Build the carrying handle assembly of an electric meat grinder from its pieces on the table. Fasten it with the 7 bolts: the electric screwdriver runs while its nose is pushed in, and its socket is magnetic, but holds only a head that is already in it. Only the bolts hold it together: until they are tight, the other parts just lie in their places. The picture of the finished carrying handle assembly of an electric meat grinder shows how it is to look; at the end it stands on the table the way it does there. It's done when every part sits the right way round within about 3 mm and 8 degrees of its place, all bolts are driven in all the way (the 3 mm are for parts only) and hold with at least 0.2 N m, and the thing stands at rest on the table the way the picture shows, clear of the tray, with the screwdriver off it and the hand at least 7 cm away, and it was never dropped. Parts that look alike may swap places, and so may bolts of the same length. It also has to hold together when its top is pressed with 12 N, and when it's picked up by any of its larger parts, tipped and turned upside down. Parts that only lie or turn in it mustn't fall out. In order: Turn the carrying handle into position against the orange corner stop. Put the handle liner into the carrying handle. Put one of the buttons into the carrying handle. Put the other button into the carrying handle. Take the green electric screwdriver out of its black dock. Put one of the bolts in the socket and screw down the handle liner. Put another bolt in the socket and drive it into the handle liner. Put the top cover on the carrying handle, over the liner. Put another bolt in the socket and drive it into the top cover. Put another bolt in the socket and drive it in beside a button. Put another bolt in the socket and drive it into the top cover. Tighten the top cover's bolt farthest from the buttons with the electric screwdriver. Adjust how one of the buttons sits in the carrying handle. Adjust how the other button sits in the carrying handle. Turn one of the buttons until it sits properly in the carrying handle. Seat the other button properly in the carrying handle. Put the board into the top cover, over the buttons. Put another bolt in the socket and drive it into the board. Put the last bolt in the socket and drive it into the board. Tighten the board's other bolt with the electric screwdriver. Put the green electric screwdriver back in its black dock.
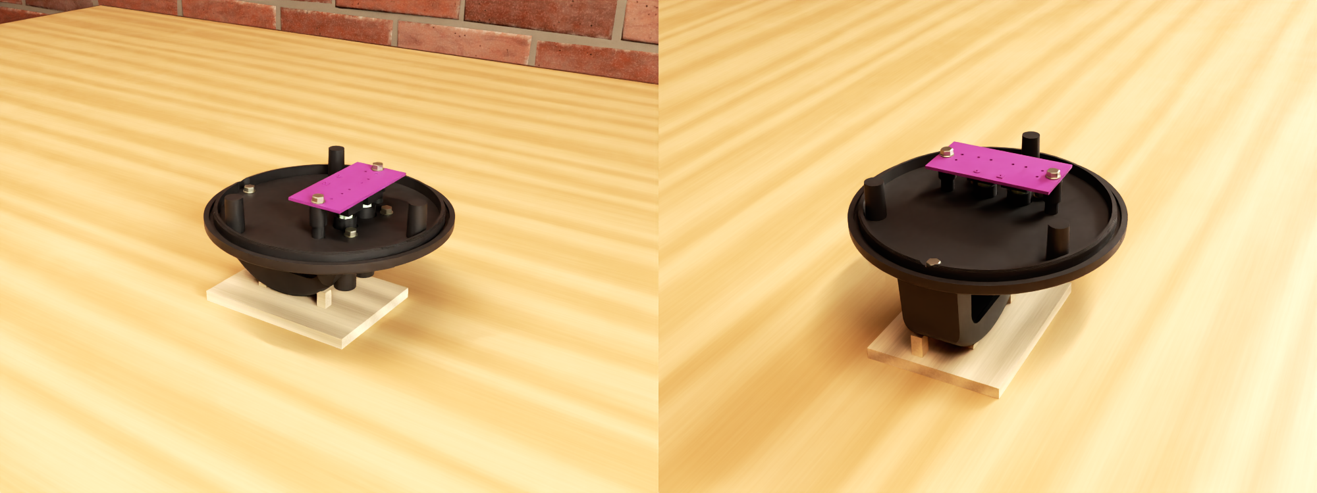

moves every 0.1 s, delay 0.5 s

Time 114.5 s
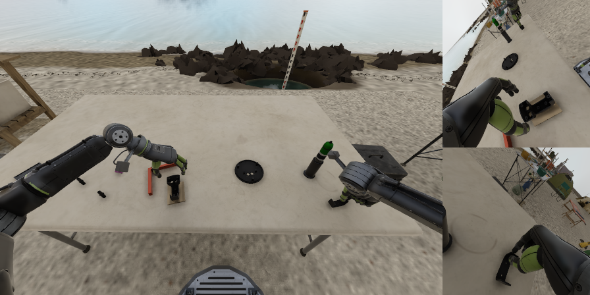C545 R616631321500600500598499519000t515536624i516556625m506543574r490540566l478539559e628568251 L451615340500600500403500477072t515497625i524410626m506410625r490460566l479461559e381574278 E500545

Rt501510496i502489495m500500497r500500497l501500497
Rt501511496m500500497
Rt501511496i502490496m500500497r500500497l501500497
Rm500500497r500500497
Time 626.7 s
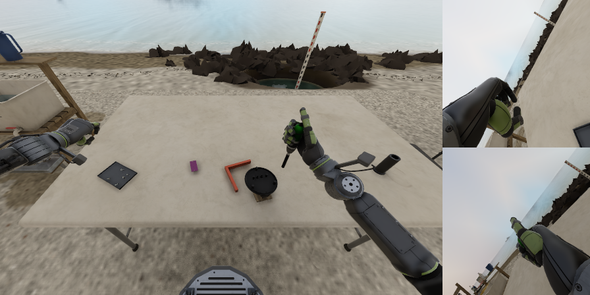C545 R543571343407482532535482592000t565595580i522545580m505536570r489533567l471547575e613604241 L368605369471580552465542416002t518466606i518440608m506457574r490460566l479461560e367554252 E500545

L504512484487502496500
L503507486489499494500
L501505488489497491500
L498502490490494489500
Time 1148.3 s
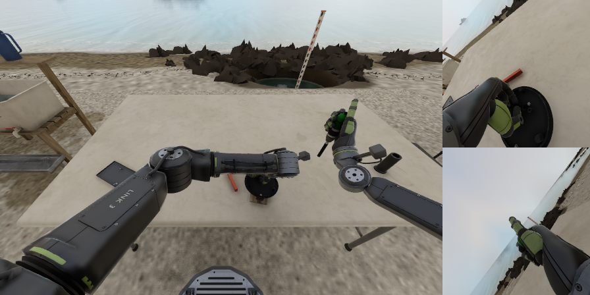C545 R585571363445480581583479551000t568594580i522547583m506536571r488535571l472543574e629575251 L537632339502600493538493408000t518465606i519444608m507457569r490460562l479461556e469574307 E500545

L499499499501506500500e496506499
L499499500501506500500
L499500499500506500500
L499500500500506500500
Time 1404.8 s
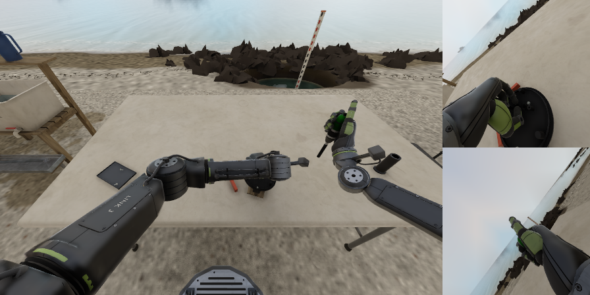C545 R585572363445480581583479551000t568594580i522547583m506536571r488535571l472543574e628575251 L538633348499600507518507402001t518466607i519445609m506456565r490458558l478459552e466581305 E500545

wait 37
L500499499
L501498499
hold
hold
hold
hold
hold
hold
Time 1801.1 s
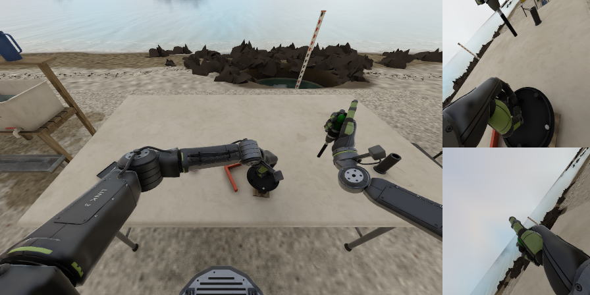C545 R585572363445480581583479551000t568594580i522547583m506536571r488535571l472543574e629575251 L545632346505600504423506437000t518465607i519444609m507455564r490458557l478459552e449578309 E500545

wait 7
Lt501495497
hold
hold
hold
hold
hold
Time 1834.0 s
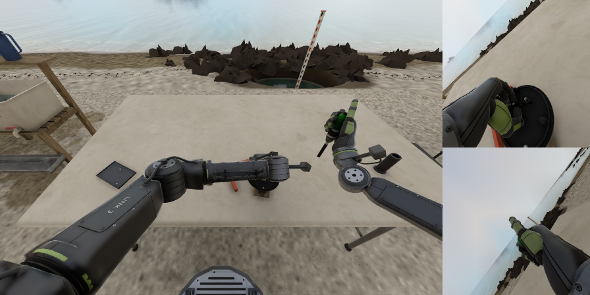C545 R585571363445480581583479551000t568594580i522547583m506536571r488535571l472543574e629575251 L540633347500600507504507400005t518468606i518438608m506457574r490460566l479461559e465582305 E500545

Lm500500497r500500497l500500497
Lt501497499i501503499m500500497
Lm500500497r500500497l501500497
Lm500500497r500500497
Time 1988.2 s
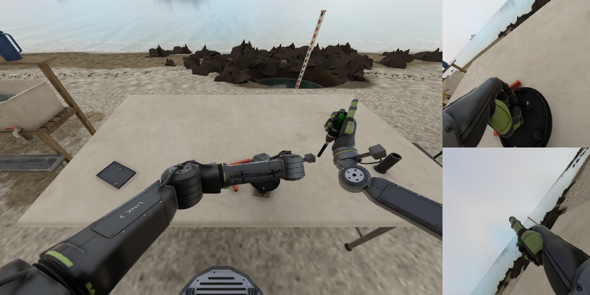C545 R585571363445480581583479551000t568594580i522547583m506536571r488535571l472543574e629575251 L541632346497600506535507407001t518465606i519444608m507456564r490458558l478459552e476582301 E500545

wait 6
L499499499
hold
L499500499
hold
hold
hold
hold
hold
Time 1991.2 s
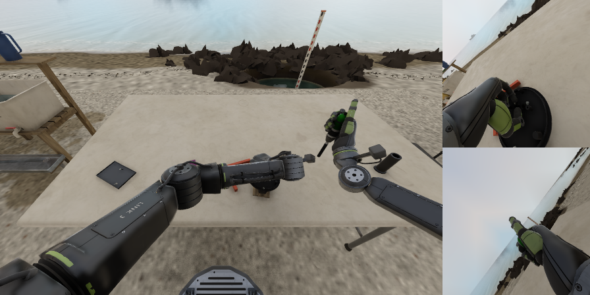C545 R585571363445480581583479551000t568594580i522547583m506536571r488535571l472543574e629575251 L541633347497600506536507407005t518468607i518439608m507456566r490458559l478459553e476582301 E500545

Lr500500502l500500502
Lm500500501r500500502
Lr500499501l501500501
Lr500499501l501501501
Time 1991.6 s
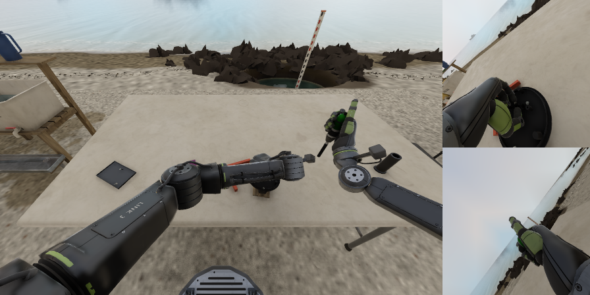C545 R585571363445480581583479551000t568594580i522547583m506536571r488535571l472543574e629575251 L541633347497600506536507407006t518468606i518438608m507457573r490461563l478460557e476582301 E500545

hold
L499498499
L499497499
L499496499500501499500
L499496499500506499500
L498496499500511500500
L498498499500515500500e485497507
L499499499500517500500
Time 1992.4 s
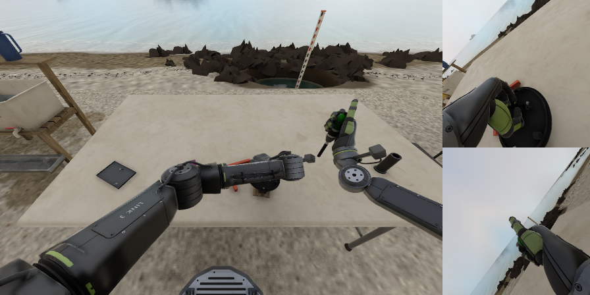C545 R585571363445480581583479551000t568594580i522547583m506536571r488535571l472543574e629575251 L541633347497600506536507407006t518468606i518438608m507457574r490460566l479461560e476582301 E500545

L499499499500516500500
L498499499500513500500
hold
L499499499500502499500
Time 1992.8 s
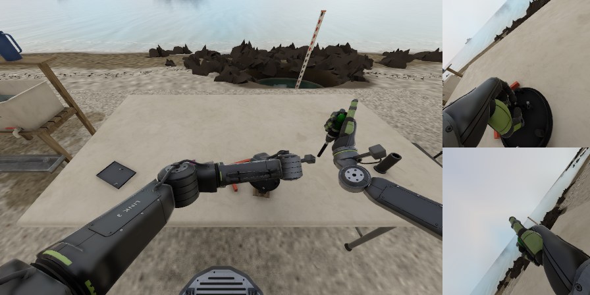C545 R585571363445480581583478551000t568594580i522547583m506536571r488535571l472543574e628575251 L541632347498600506525507403006t518468606i518438608m507457574r490460566l479461560e471582303 E500545

hold
hold
L499498499
hold
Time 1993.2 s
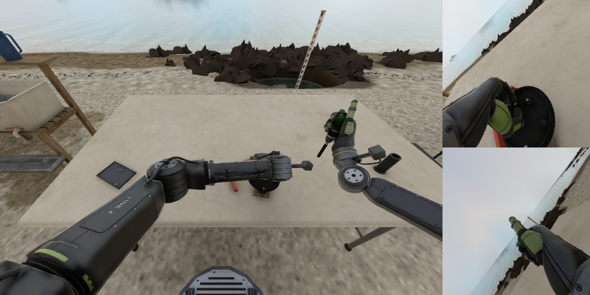C545 R585572363445480581583479551000t568594580i522547583m506536571r488535571l472543574e629575251 L541632347499600507504507400006t518468606i518438608m507457574r490460566l479461560e465582305 E500545

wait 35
L499499499
L500499499
L500500499
L500500499
L499501499
L499501499
hold
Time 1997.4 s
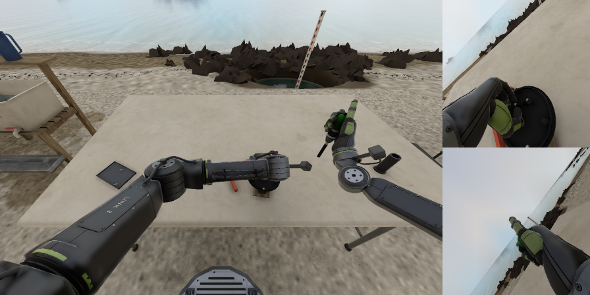C545 R585572363445480581583479551000t568594580i522547583m506536571r488535571l472543574e629575251 L541632347500600507504507400006t518468606i518438608m507457574r490460566l479461560e465582305 E500545

L499500499
L499500499
hold
hold
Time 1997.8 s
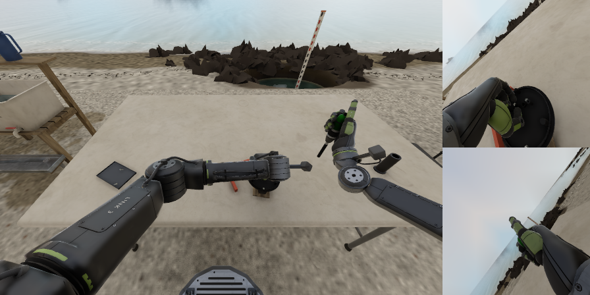C545 R585572363445480581583479551000t568594580i522547583m506536571r488535571l472543574e629575251 L541633346500600507503507400006t518468606i518438608m507457574r490460566l479461560e465583305 E500545

hold
hold
hold
hold
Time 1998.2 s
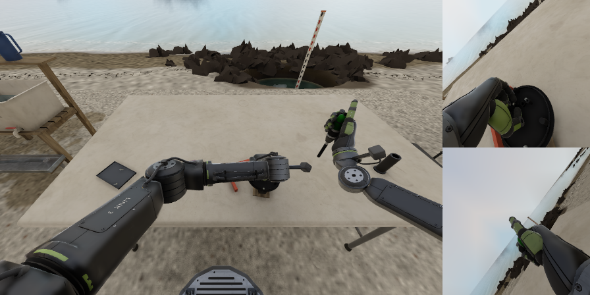C545 R585572363445480581583479551000t568594580i522547583m506536571r488535571l472543574e629575251 L541633347500600507503507400006t518468606i518438608m507457574r490460566l479461560e465583305 E500545

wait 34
Lt500495500i501505500
hold
Li501505500
Lt500501500i500505500
Lt500502499i500502499
Lt500499498i500503498m500500498r500500498l500500498
Lm500500497r500500497
Lt501496499i501504498m500500497l501500497
Lm500500497r500500497
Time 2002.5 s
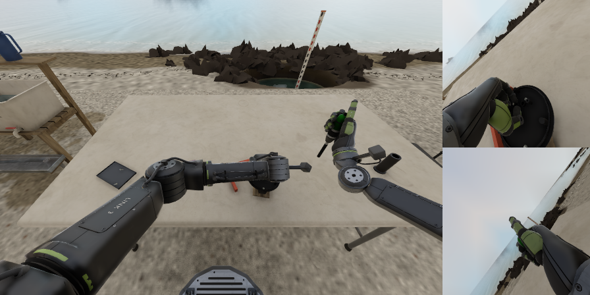C545 R585572363445480581583479551000t568594580i522547583m506536571r488535571l472543574e629575251 L541633346500600507503507400000t518465607i519442609m507457574r490460566l479461560e465583305 E500545

Lt500496499m500500497r500500497l501499498
Lm500500497r500500497l500500498
Lm500500497r500500497l500500498
Lm500500497l500500498
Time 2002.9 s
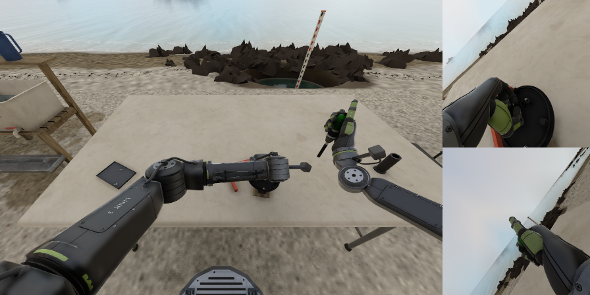C545 R585572363445480581583479551000t568594580i522547583m506536571r488535571l472543574e629575251 L541633347500600507504507400001t518466606i518444608m507457572r490460564l479461558e465583305 E500545

Lm500500497r500499498l500499498
Lm500499498
Ll500499499
Lm500499499r500499499l500499499
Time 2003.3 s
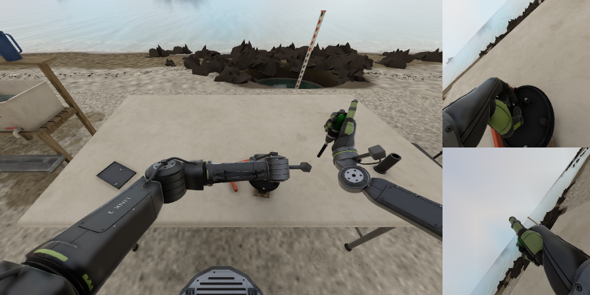C545 R585572363445480581583479551000t568594580i522547583m506536571r488535571l472543574e629575251 L541633347500600507503507400000t518465606i519444608m507457568r490460561l479461555e465583305 E500545

hold
L499498499r500499499
L499497499
hold
L499497499
hold
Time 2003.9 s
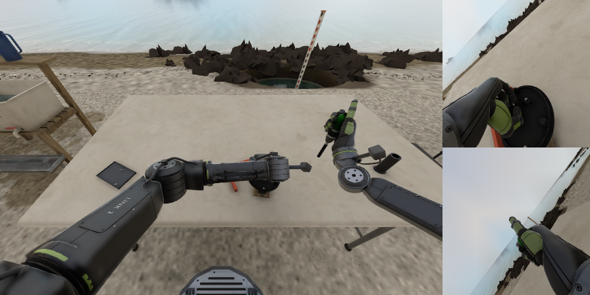C545 R585572363445480581583479551000t568594580i522547583m506536571r488535571l472543574e629575251 L541633347500600507504507400001t518465606i519444608m507455565r490459558l478459552e465583305 E500545

hold
hold
hold
hold
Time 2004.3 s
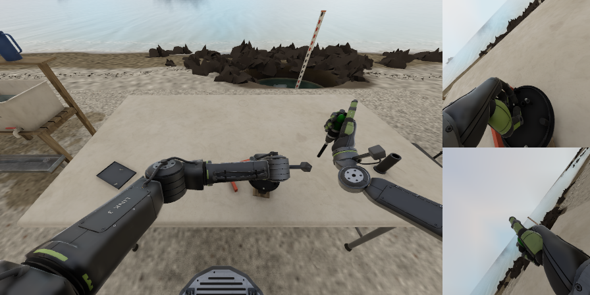C545 R585572363445480581583479551000t568594580i522547583m506536571r488535571l472543574e629575251 L541633346500600507503507400001t517465606i519444608m507455564r490458557l478459552e465583305 E500545

hold
hold
Lt501496498
hold
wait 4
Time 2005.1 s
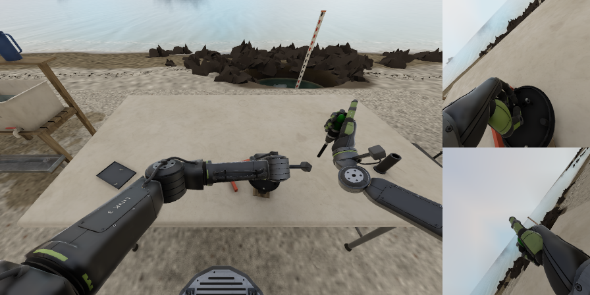C545 R585572363445480581583479551000t568594580i522547583m506536571r488535571l472543574e629575251 L541633347500600507504507400001t517465606i519444608m507455564r490458557l478459552e465583305 E500545

hold
hold
hold
hold
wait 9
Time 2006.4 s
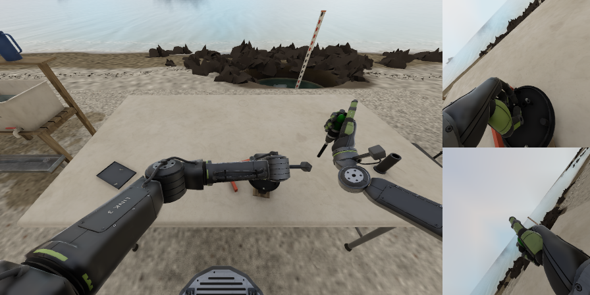C545 R585572363445480581583479551000t568594580i522547583m506536571r488535571l472543574e629575251 L541633347500600507503507400001t518465606i519444608m507455564r490458557l478459552e465583305 E500545

hold
hold
hold
hold
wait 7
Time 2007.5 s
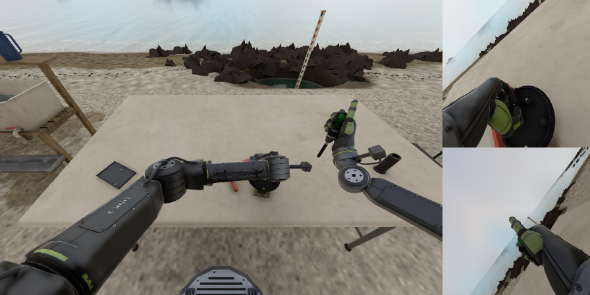C545 R585572363445480581583479551000t568594580i522547583m506536571r488535571l472543574e629575251 L541633347500600507503507400001t518465606i519444608m507455564r490458557l478459552e465583305 E500545

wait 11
L499499499500499500500
L499498499500498500500
L499498499500497500500
L499498499501497500500
L499499499501497500500
L499499499500497500500
L499499499500497500500
L499498499500497500500
L499498499500497500500
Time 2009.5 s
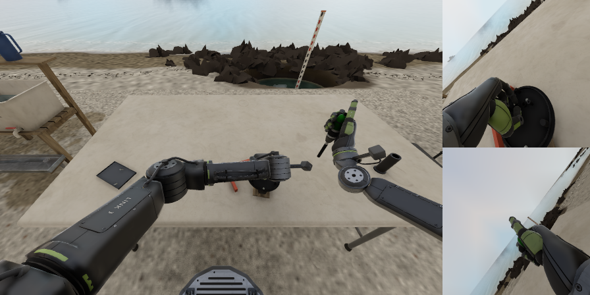C545 R585572363445480581583479551000t568594580i522547583m506536571r488535571l472543574e629575251 L541633347500600507507507400001t518465606i519444608m507455564r490458557l478459552e466583305 E500545

L500499499500497500500
L500499499500497500500
L499499498500497500500
L499499498500497500500
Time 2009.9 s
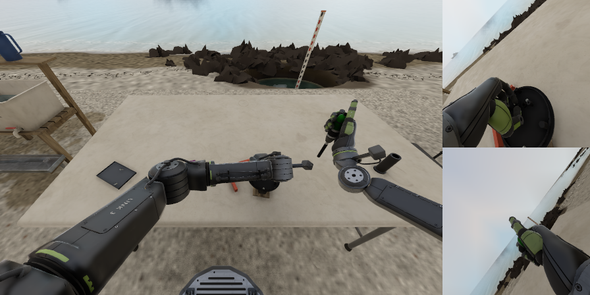C545 R585572363445480581583479551000t568594580i522547583m506536571r488535571l472543574e629575251 L541633347499600507511507401001t518465606i519444608m507455564r490458557l478459552e468583304 E500545

L499499499500497500500
hold
hold
hold
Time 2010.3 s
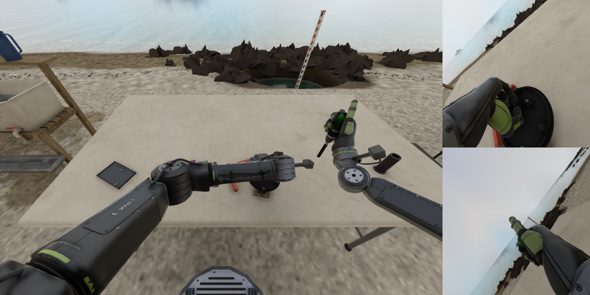C545 R585572363445480581583479551000t568594580i522547583m506536571r488535571l472543574e629575251 L541633347499600507516507401001t518465606i519444608m507455564r490458557l478459552e470583303 E500545

hold
hold
hold
hold
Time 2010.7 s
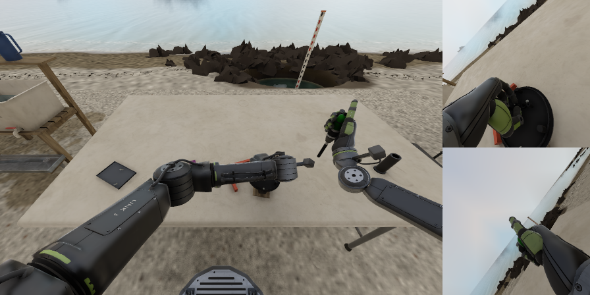C545 R585572363445480581583479551000t568594580i522547583m506536571r488535571l472543574e629575251 L541633346498600506519507402001t518465606i519444608m507455564r490458557l478459552e470583303 E500545

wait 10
Li500504498
hold
hold
hold
hold
hold
hold
hold
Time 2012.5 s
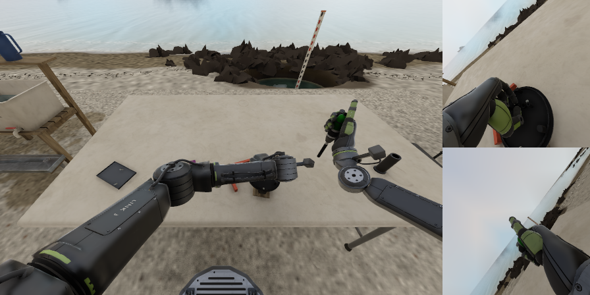C545 R585572363445480581583479551000t568594580i522547583m506536571r488535571l472543574e629575251 L541633347498600506519507402001t518465606i518444608m507455564r490458557l478459552e470583303 E500545

hold
hold
hold
hold
hold
hold
Lt500496497
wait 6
L499499498500499500500
L499499498500498500500
